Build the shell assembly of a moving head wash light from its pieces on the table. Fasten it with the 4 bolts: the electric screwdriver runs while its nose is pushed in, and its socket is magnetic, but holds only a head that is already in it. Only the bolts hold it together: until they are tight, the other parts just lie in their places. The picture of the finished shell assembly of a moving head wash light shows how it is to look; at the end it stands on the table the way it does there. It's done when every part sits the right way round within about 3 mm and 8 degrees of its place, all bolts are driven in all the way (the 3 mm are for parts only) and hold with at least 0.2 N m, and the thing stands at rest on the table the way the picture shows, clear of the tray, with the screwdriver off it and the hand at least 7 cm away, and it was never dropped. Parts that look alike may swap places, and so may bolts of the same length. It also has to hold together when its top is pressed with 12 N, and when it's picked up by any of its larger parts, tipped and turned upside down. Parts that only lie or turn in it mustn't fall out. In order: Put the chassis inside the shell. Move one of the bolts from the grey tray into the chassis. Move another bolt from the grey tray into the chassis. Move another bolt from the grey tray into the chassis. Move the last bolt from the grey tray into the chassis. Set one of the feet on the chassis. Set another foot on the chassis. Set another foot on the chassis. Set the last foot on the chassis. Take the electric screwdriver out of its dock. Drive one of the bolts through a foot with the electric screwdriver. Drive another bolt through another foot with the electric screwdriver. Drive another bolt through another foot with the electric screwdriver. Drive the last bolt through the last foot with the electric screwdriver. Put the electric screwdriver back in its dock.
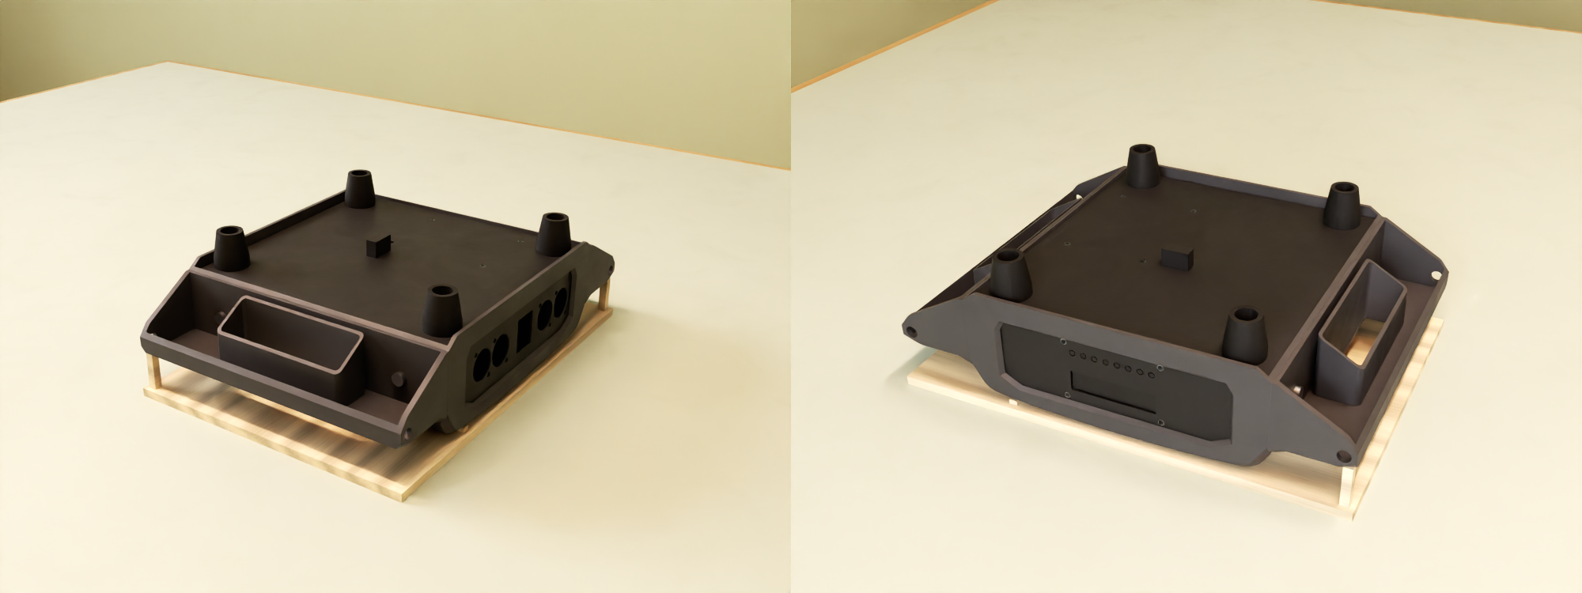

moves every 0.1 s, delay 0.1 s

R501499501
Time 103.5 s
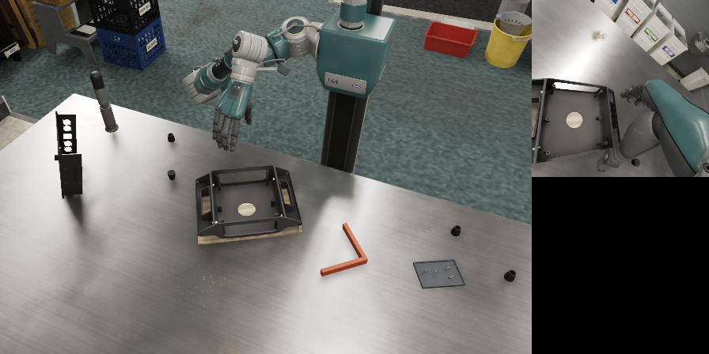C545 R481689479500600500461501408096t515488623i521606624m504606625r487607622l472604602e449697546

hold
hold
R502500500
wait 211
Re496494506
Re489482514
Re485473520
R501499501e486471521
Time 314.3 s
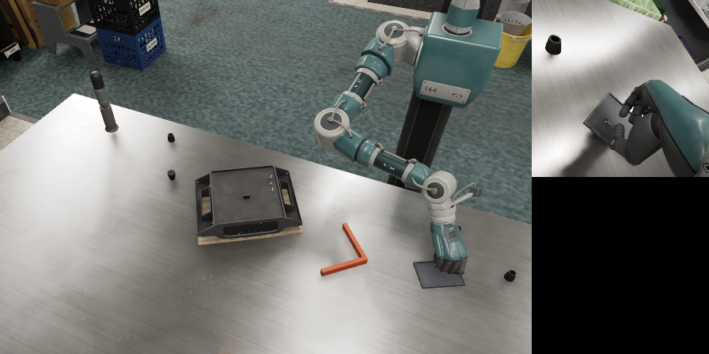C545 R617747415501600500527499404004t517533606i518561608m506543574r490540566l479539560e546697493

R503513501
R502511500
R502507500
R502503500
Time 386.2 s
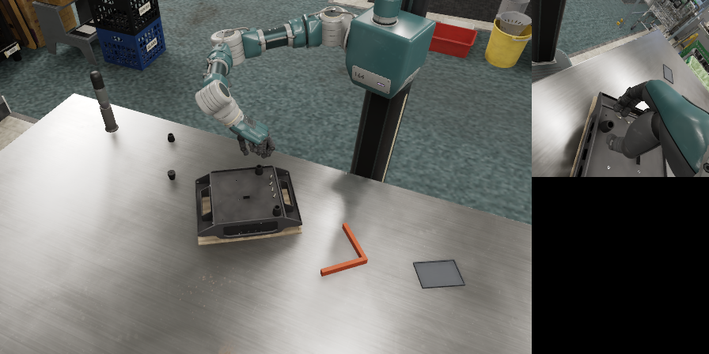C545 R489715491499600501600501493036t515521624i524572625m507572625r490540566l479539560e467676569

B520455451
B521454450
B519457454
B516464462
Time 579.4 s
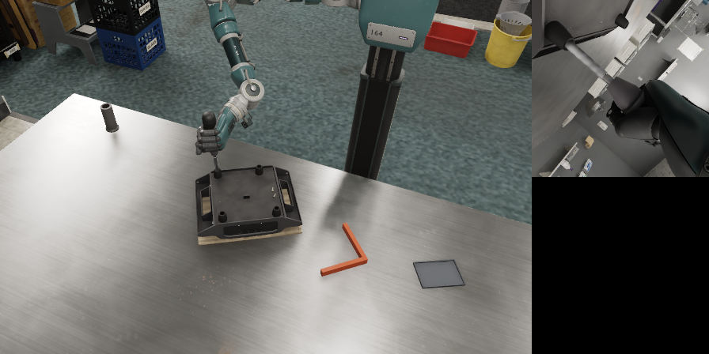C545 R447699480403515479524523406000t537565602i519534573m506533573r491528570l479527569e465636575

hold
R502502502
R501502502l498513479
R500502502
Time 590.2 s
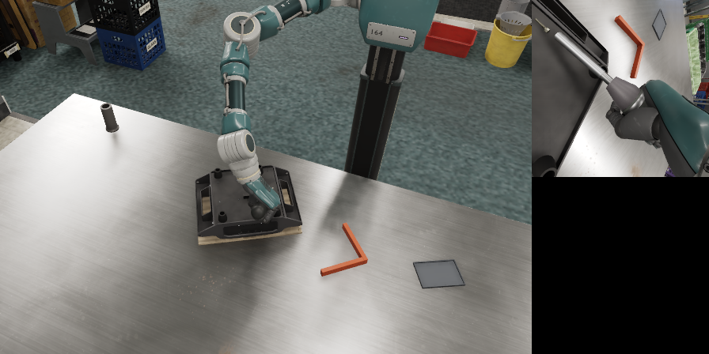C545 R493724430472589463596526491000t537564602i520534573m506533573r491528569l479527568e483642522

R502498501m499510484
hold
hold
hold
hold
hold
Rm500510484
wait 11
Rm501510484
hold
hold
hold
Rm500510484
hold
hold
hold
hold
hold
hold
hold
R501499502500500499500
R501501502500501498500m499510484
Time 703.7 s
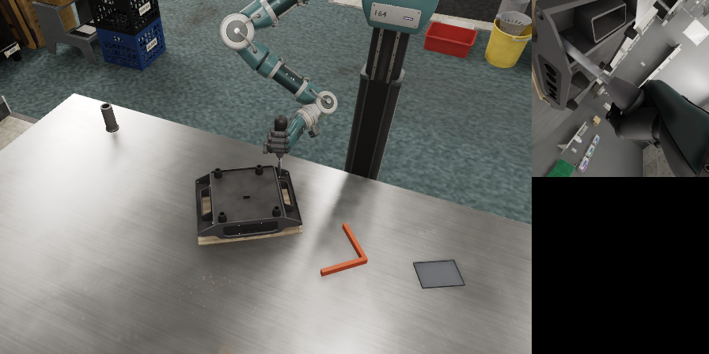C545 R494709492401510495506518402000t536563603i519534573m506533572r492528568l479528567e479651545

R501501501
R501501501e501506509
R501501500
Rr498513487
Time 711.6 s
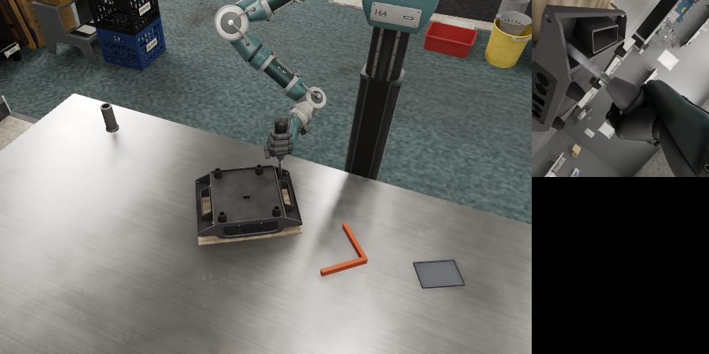C545 R495710487406511467534517408000t536563603i519534573m506533572r491528568l479528567e475649553

R504499492499484500500
R505499493500484501500m499509484e494492515
R506499493500485501500
R506499494499485501500e495494517
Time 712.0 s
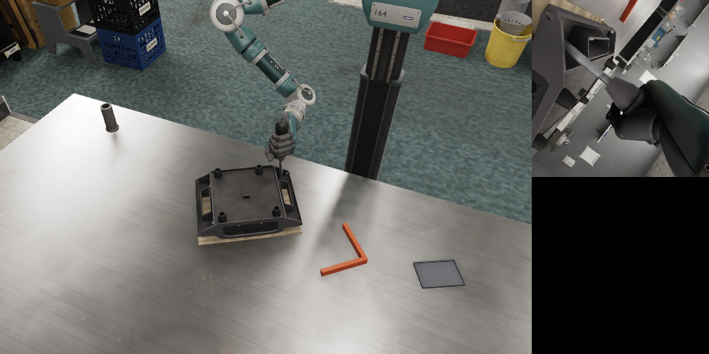C545 R497710482416511447554517418000t536563603i519534573m505533572r491528568l479528567e472644557

R506499494499485500500m500509484e496496517
R503500497r499513487
hold
R501500500500499501500
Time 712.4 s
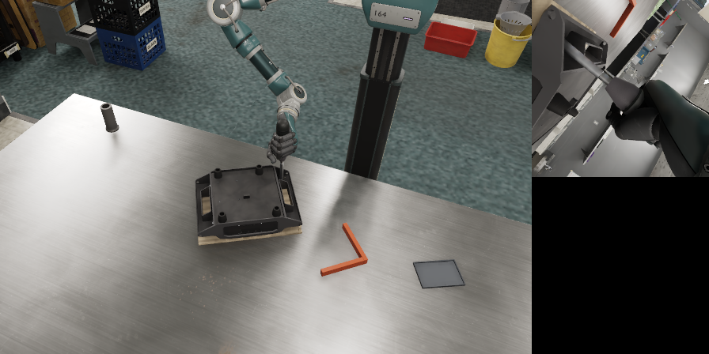C545 R499710480425512435566517427000t536563603i519534573m505533572r491528568l479528567e470642563

hold
hold
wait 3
R501499500
R503499498499495501500
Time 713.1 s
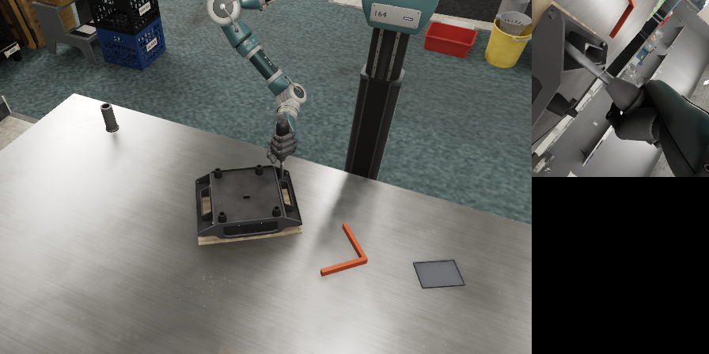C545 R499710480426512434567517427000t536563603i519534573m505533572r491528568l479528567e470642563

R505499495499489501500
R506500494499486500500m501509484
R506499494499485500500
R506499495500484500500e498494512
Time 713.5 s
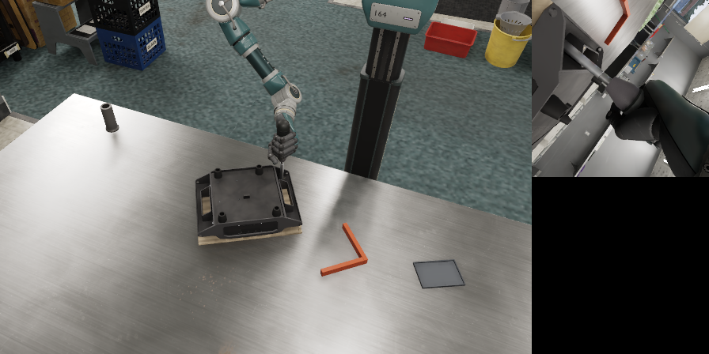C545 R501710478436511424577516438000t536563603i519534573m506533572r491528568l479528567e468639565

R506499496500484501500
R507499498499484501500m500509484
R508499498499484500500r498513487
R507500498500484500500
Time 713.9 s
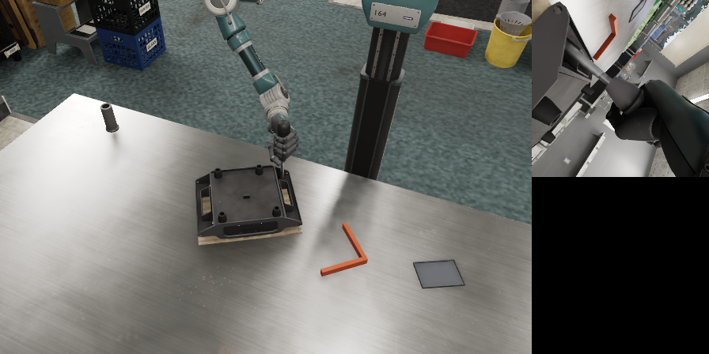C545 R504710476452510413587516454000t536563603i520534573m506533572r492528568l479528567e468637568

R507500497500484500500
R507500498500484500500e500496500
R507500498500484500500
R507500499500485501500e499497496
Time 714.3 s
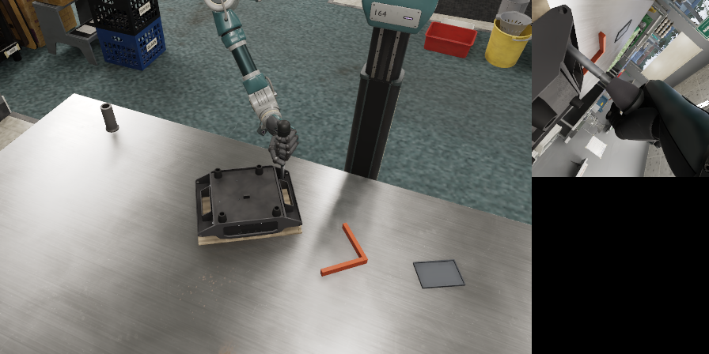C545 R507710474474511404596516475000t536563603i520534573m506533572r491528568l479528567e467634568

R507500499499485501500
R505500500500489500500e500499496
R503500500500494500500
R502500501
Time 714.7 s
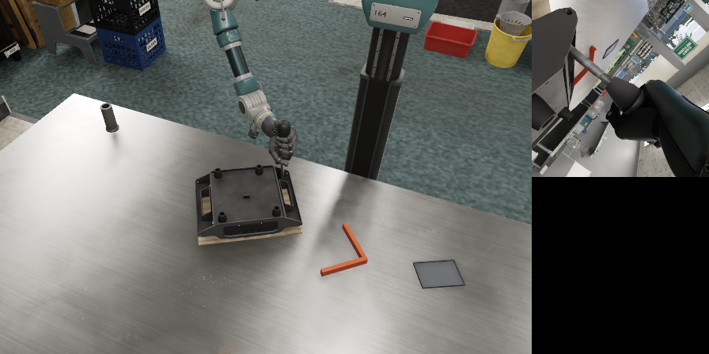C545 R510710474493511401599516494000t536563603i520534573m506533572r491528568l479528567e467633566

hold
hold
hold
hold
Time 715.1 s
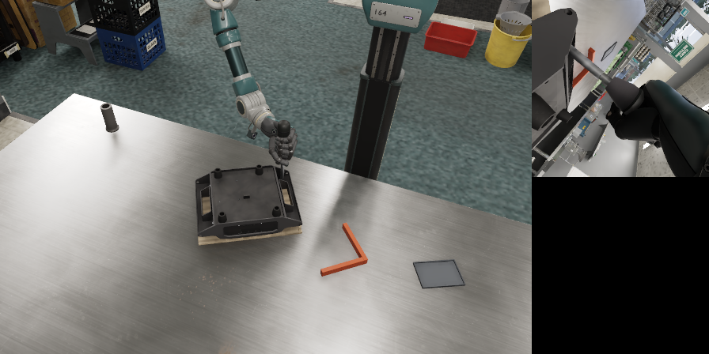C545 R510710474494511401599516496000t536563603i520534573m506533572r491528568l479528567e467633566

hold
hold
Rm499509484
hold
hold
Rm500509484r499513487
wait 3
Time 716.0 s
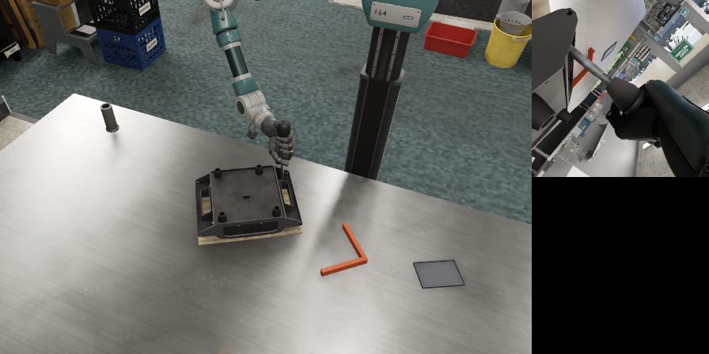C545 R510710474494511401599516496000t536563603i520534573m505533572r491528568l479528567e467633566

hold
hold
hold
hold
hold
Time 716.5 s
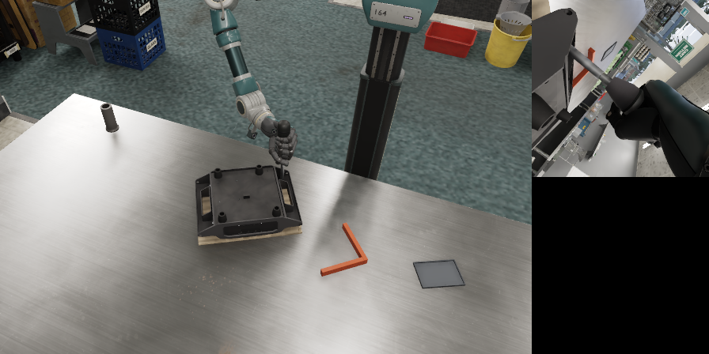C545 R510710474494511401599516496000t536563603i520534573m505533572r491528568l479528567e467633566

hold
Ri502508482
hold
hold
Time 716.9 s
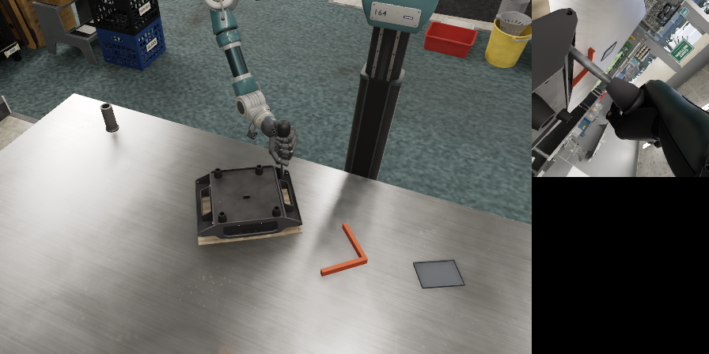C545 R510710474494511401599516496000t536563603i520534573m505533572r491528568l479528567e467633566

hold
Rm501509484r498513487
hold
hold
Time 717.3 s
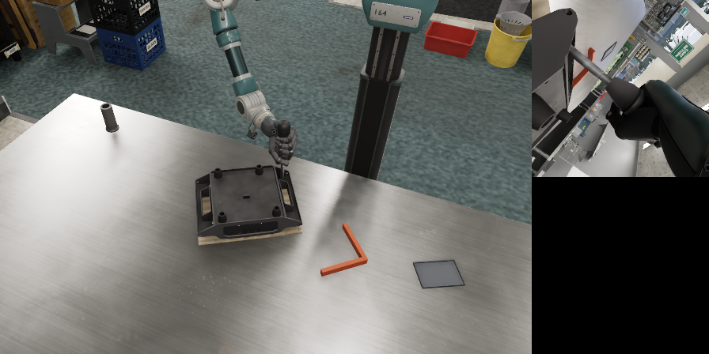C545 R510710474494511401599516496000t536563603i520534573m506533572r491528568l479528567e467633566

hold
hold
Rm500509484
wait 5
Rl498513481
R501497501
R501495501
R501493501499502501500r499513487
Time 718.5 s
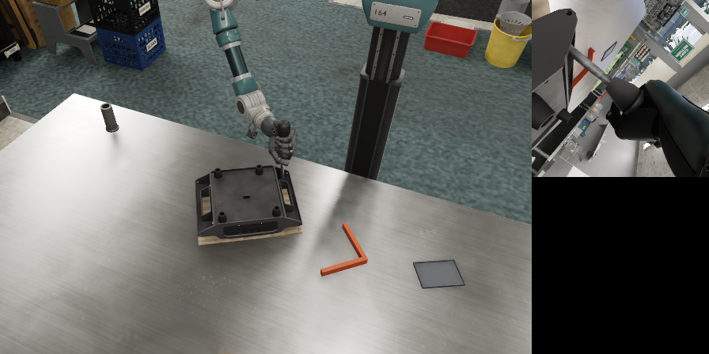C545 R510710474494511401599516496000t536563603i520534573m506533572r491528568l479528567e467633567

R500492500500505501500
R499494501500510500500
R497496501500514500500
R497498502501517500500m499509484
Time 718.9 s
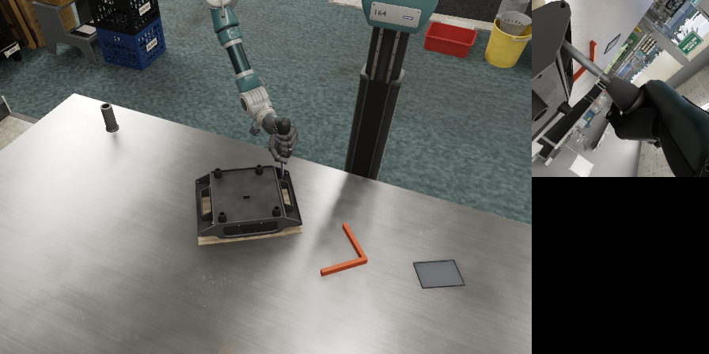C545 R508708474484510402598516486000t536563603i520534573m506533572r492528568l479528567e467633570

R497498502501518500500
R497498502501518500500l499513480
R496499501501518500500
R497499502500518500500
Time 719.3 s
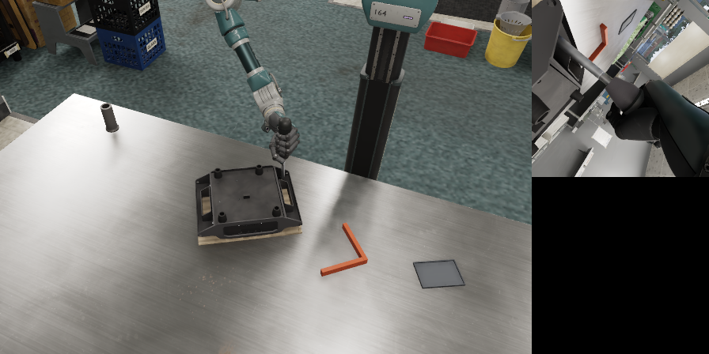C545 R505708475460510409591517462000t536563603i520534573m505533572r492528568l479528567e468637574

R498500503500519500500
R498499503501519500500m500509484r498513487
R497498504501519500500
R497499504501519500500e505512489
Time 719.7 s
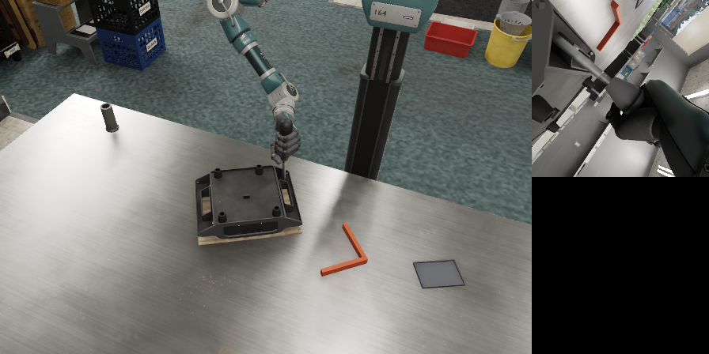C545 R502708476437510423577517439000t536563603i520534573m505533572r491528568l479528567e470643573

R498500504500519499500
R498500504500518499500
R498499505500518500500
R498498505501519500500
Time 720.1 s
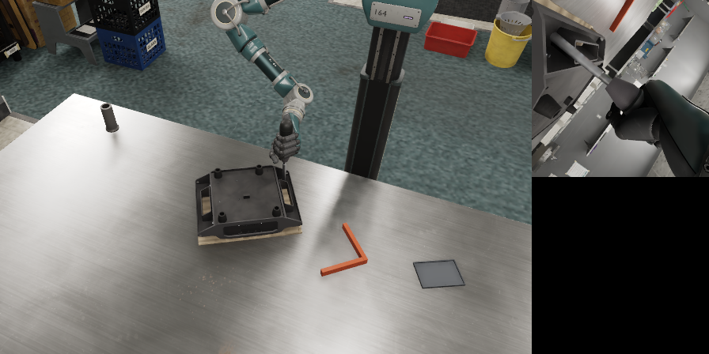C545 R500708479419510442559517421000t536563603i520534573m505533572r491528568l479528567e472649568

R499498505500519500500
R500497505500519499500m501509484e510515484
R501498505500518499500
R501497504500518500500
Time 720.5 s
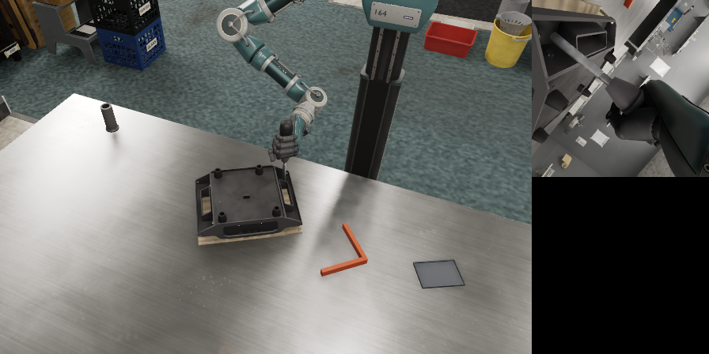C545 R498708482407511466536517408000t536563603i520534573m506533572r491528568l479528567e477656563

R501498505500519500500
R502498505500517499500
R502499505500515499500
R501499504500511500500m500509484
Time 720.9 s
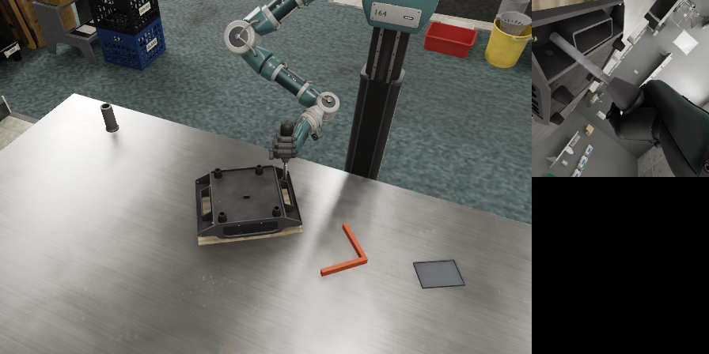C545 R498708484401511490512518402000t536563603i520534573m506533572r491528568l479528567e482663557

R501499503500507500500
hold
R502498501499501499500
hold
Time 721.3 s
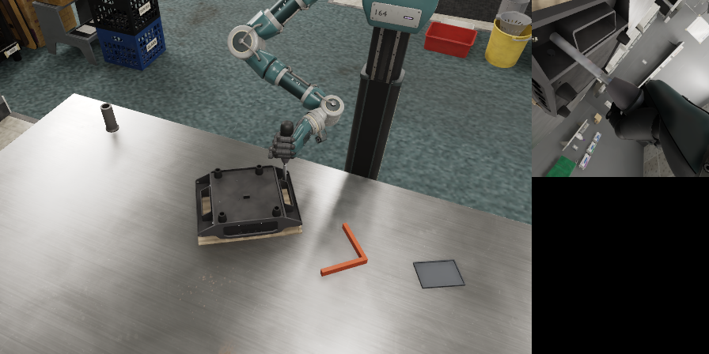C545 R498708486400510499503518402000t536563603i520534573m506533572r491528568l479528567e485666555

R502499500r499513488
R501499500500500499500
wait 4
Rr498513488
hold
Ri501508482m499509484
hold
hold
Rl498512480
Rm500509484
hold
hold
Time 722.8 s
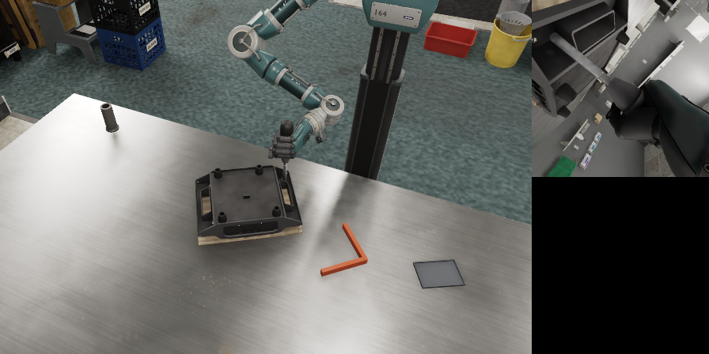C545 R498708486401510499503517402000t536563603i519534573m506533572r491528568l479528567e485666555

hold
hold
Rl499513480
Ri502508482
hold
Rm501509484
hold
hold
hold
Rm500509484
hold
hold
hold
hold
hold
Rl499513480
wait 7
R501499503500502499500
R500499506500503499500
R499499508500504499500
R498499509500504500500
R498499509500504500500
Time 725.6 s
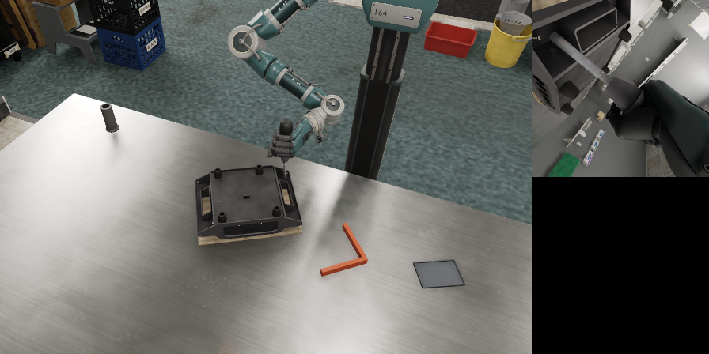C545 R497708488401511502500517401000t536563603i519534573m506533572r491528568l479528567e485666556

R498499508500504499500
R499500505500503499500m499509484
R500502501e500499497
R501503499
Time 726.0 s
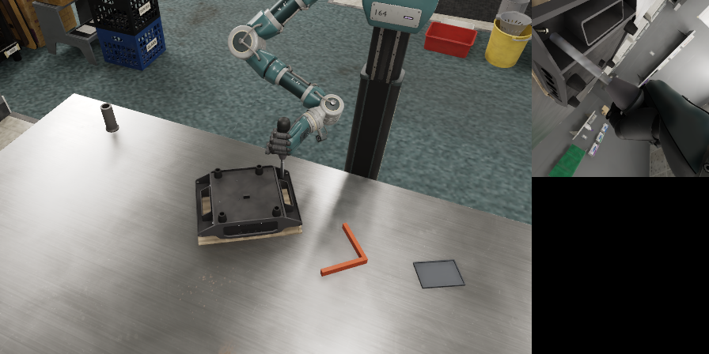C545 R496708491401511508494517402000t536563603i519534573m505533572r491528568l479528567e485666557

R502502499m500509484r499513487
R502502500
R502502501
R502502501
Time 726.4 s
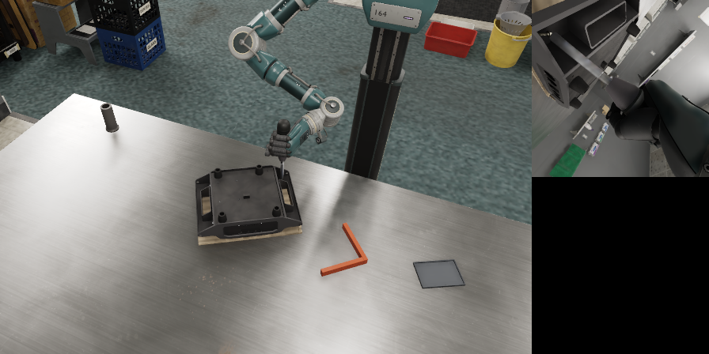C545 R496709490401510508494517402000t536563603i519534573m505533572r492528568l479528567e485667556

hold
hold
hold
hold
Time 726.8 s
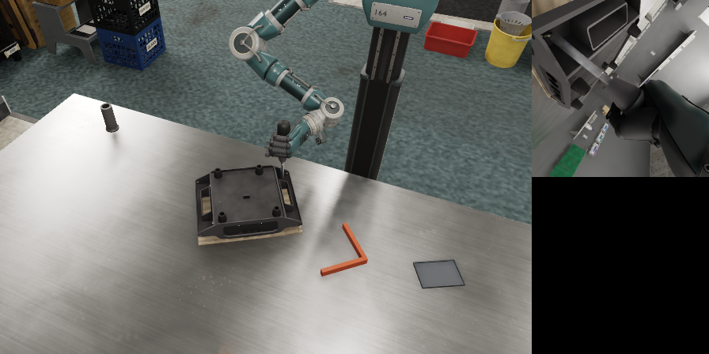C545 R496710490401511508494517402000t536563603i519534573m505533572r492528568l479528567e486667556

hold
Rr498513488
R502500500
hold
hold
R501500501m501509484
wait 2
R501500498500494500500
R501500495500487500500l498512480
